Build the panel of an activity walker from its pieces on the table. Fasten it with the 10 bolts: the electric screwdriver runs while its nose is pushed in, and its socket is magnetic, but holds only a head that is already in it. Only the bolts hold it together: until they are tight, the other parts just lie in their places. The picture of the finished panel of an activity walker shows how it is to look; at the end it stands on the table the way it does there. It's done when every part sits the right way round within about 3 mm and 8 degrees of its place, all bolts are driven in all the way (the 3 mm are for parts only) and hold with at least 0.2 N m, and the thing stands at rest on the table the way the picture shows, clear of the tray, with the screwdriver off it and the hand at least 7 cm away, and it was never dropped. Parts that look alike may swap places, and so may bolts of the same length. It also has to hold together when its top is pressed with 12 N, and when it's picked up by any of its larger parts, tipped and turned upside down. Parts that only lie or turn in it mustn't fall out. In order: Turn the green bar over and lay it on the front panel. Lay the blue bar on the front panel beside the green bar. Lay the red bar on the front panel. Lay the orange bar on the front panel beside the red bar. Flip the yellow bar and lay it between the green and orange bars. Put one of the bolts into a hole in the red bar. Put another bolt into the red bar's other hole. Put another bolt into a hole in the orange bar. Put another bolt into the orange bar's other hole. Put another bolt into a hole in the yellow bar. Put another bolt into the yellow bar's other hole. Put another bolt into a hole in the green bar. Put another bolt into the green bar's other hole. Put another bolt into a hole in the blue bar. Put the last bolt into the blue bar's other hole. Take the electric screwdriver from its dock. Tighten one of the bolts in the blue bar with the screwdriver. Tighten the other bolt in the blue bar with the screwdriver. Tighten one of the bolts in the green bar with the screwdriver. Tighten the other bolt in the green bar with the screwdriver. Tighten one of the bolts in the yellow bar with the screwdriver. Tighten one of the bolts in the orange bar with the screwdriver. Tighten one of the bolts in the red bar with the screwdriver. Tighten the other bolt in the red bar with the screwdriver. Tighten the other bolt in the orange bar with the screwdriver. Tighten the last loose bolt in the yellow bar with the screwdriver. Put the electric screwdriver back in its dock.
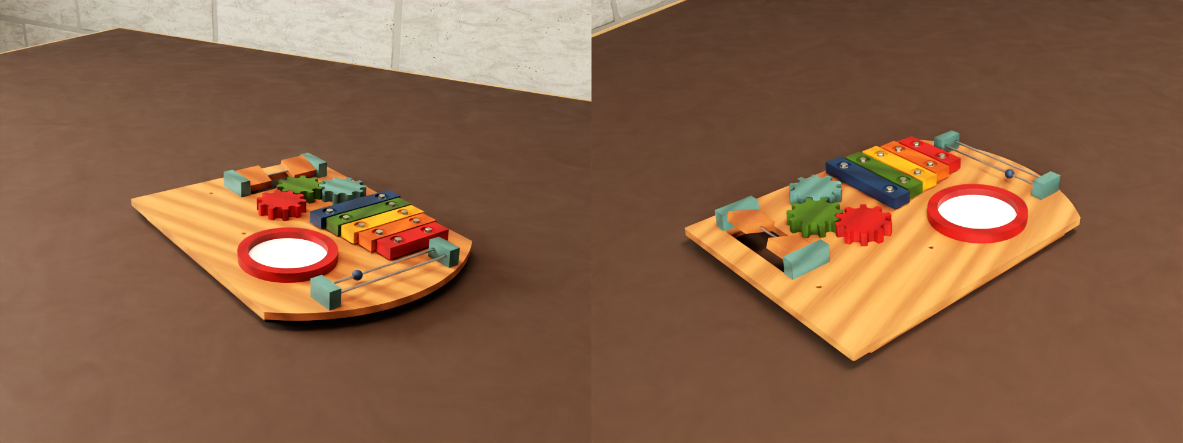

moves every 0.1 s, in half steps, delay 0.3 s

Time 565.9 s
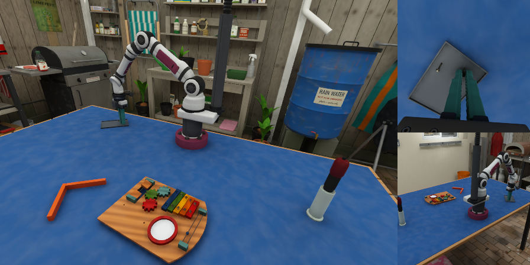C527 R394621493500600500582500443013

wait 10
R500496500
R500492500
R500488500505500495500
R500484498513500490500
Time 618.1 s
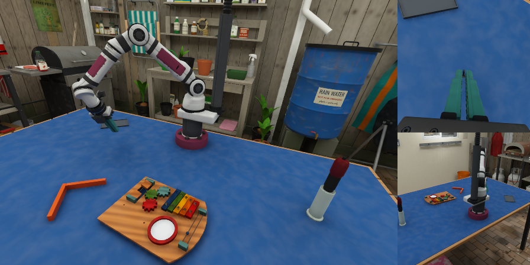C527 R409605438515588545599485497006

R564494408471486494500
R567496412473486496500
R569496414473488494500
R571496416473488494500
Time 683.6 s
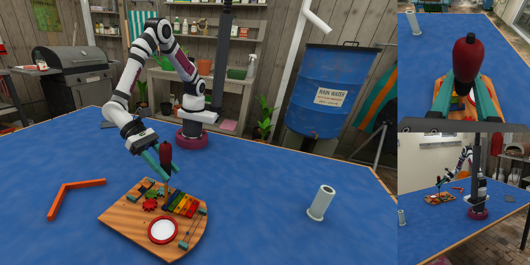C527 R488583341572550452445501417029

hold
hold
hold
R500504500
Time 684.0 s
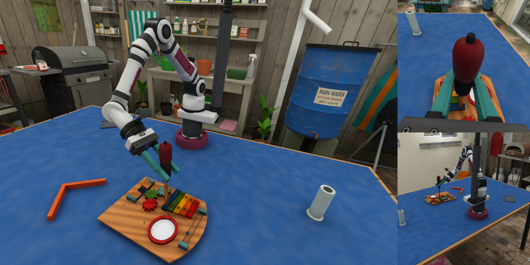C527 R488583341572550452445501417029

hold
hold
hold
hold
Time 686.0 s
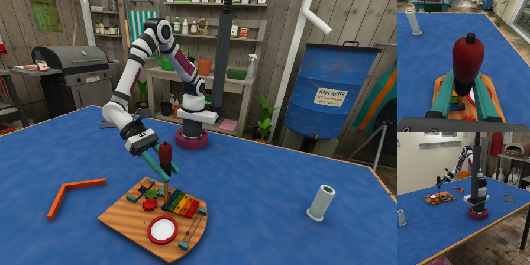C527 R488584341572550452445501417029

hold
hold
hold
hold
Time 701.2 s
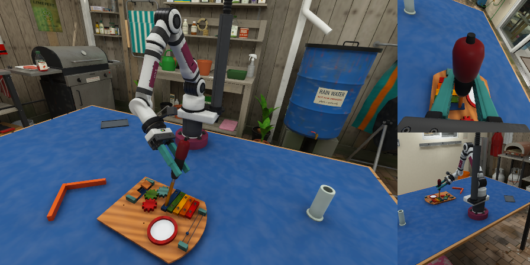C527 R496586348559554439448468421029

R505494503
R499484496507500493500
R490472485516500482500
R480468472524500470500
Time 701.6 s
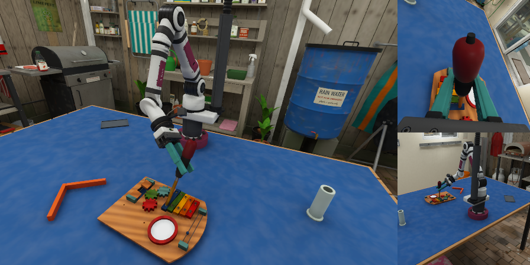C527 R498587350555554436451459423029

R476472459531500463500
R478482459532500465500
R484494472523500475500
R492500485512502486500
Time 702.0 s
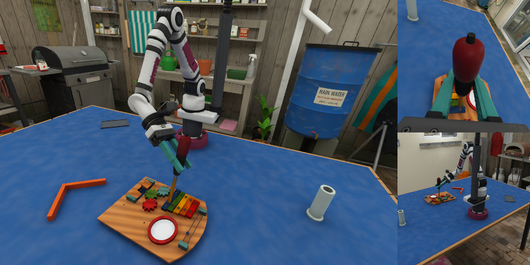C527 R496581346564553445447479418029

hold
hold
hold
hold
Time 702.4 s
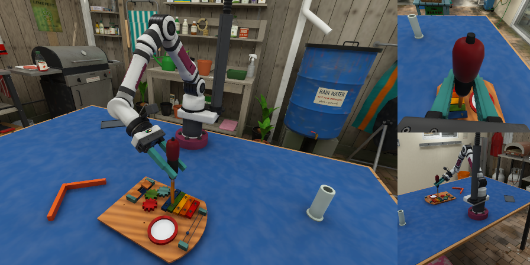C527 R493580341573550453445501416029

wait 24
R498500500
R498502498
R498504498500498500500
hold
hold
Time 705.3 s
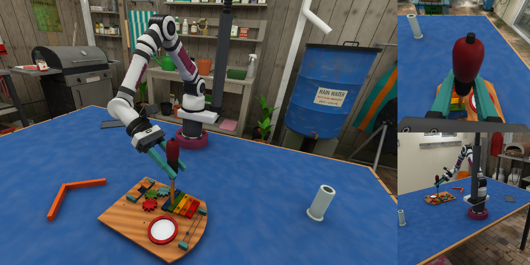C527 R493580341572550452445500417029

R500502500
hold
R500502500
hold
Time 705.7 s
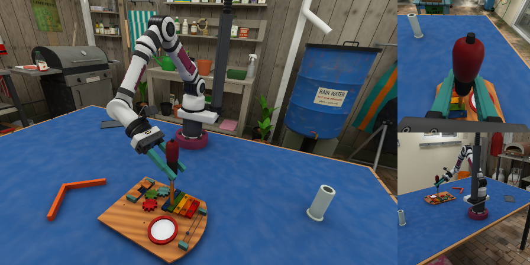C527 R493581340573550453446500416029

R500502498
R500502498
R500502500
R500502500
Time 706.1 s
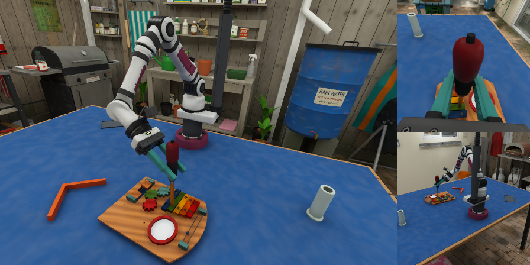C527 R493582340573550453446500416029

hold
R500504498
hold
hold
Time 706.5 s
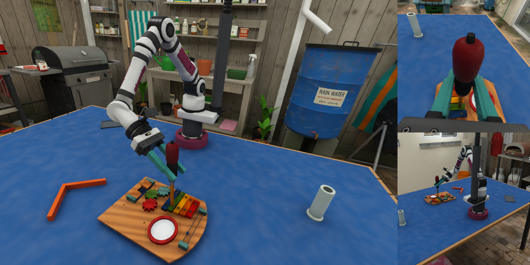C527 R493582340573550453446501416029

R502502500
R502504500
hold
hold
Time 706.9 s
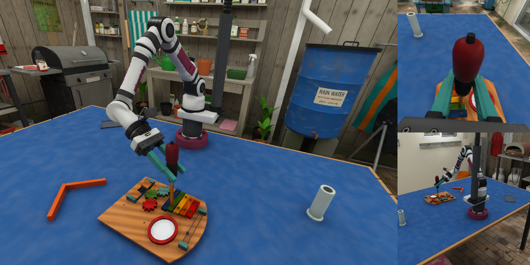C527 R493582340573550453446501416029

hold
hold
hold
hold
R502504500
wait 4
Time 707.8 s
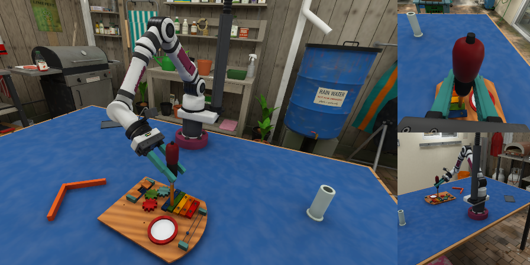C527 R493583340573551453445501416029

hold
hold
hold
hold
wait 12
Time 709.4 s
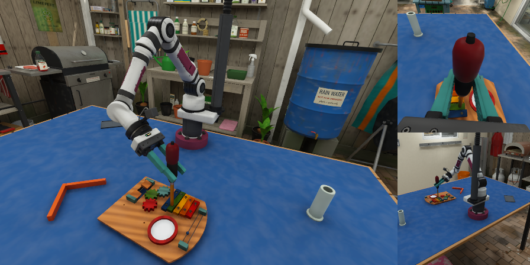C527 R493583340573551453446501416029

hold
hold
hold
hold
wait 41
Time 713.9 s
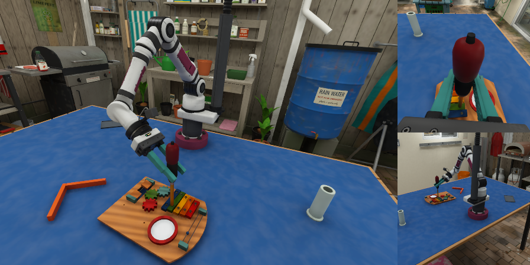C527 R493583340573551453446501416029

hold
hold
hold
hold
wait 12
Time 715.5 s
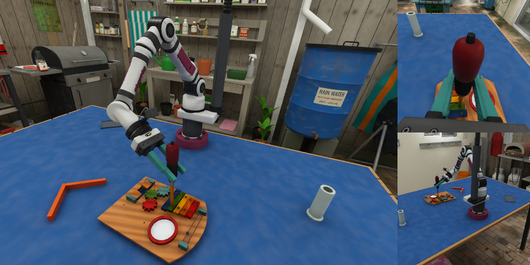C527 R493583340573551453446501416029

hold
hold
hold
hold
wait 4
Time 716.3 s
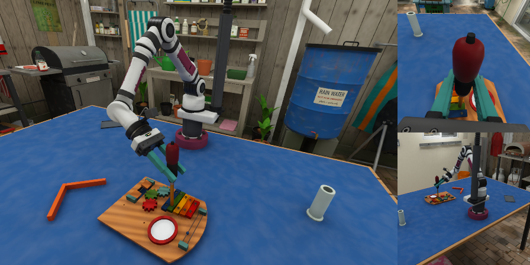C527 R493583340573551453446501416029

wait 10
R500502500
R500500500
R502498500
R502498498498498498500
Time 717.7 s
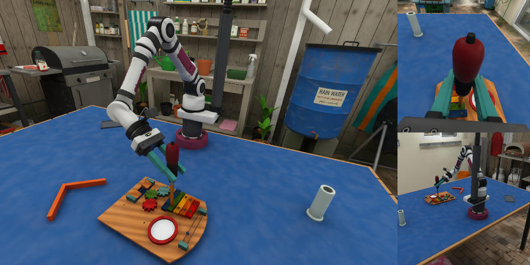C527 R493583340573551453446501416029

hold
hold
R502500498
hold
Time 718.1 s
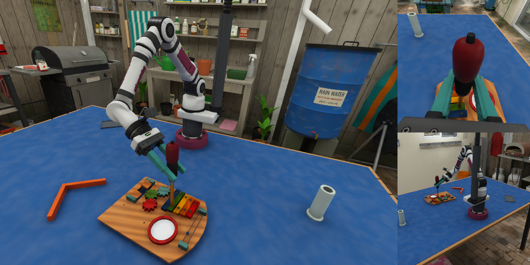C527 R493582340573550454446501416029

hold
hold
hold
hold
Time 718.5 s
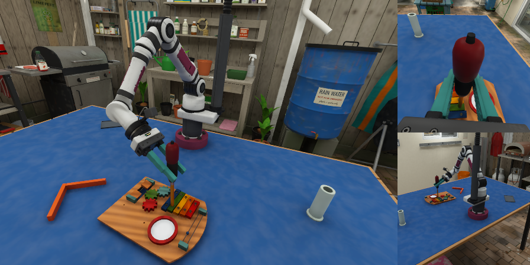C527 R493582340573550454446501416029

hold
hold
hold
hold
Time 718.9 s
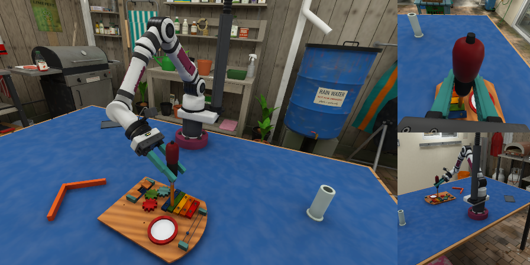C527 R493582340573550454446501416029

hold
hold
hold
hold
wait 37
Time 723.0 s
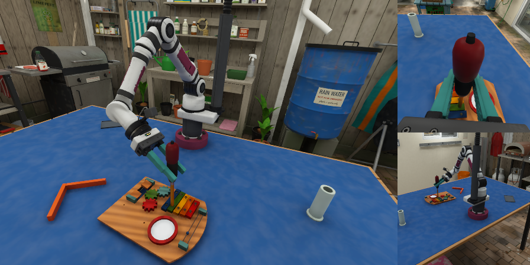C527 R493582340573550454446501416029

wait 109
R500500502
R500498502
R500496500500498500500
R498496500
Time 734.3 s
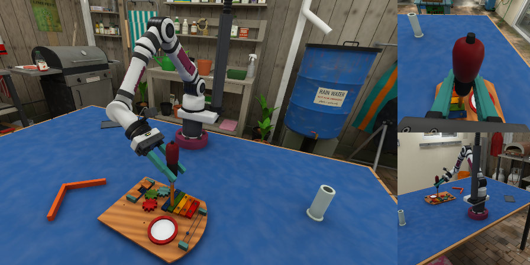C527 R493582340573550454446501416029

R498496502
hold
hold
hold
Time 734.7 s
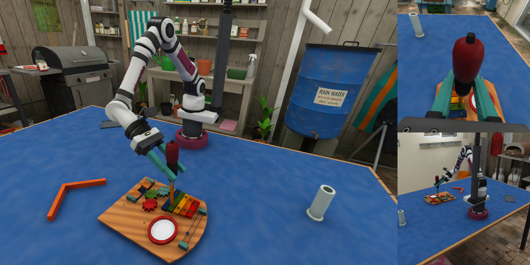C527 R493582340574550454447501415029

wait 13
R500500500
hold
R500500500
R500502500
hold
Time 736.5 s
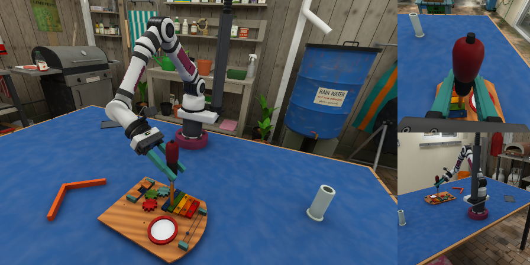C527 R493582340574550454447501415029

hold
hold
R500500500
hold
R500500500
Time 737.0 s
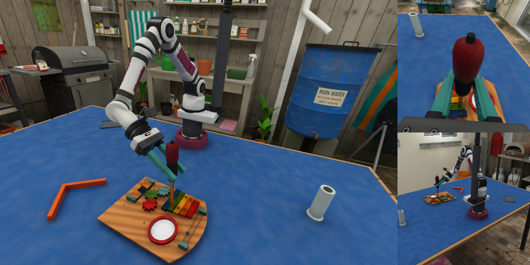C527 R493582340574550454447501415029

R500500500
R500502500
hold
hold
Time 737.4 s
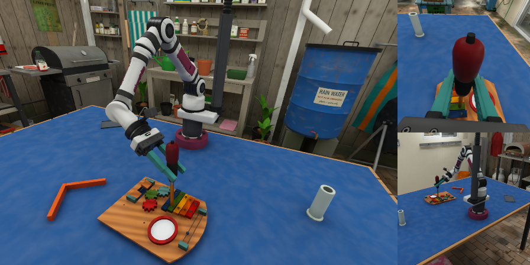C527 R493582340574550454447501415029

hold
hold
hold
hold
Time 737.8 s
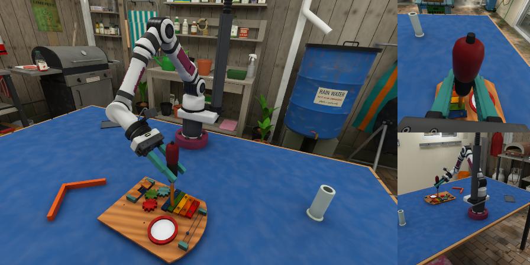C527 R493582340574550454447500415029

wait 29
R500500500
R502504498
hold
R500504500
hold
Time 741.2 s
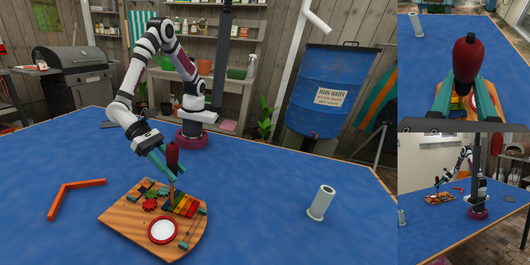C527 R493582340574550454447500415029

R500504500
R500506500
hold
hold
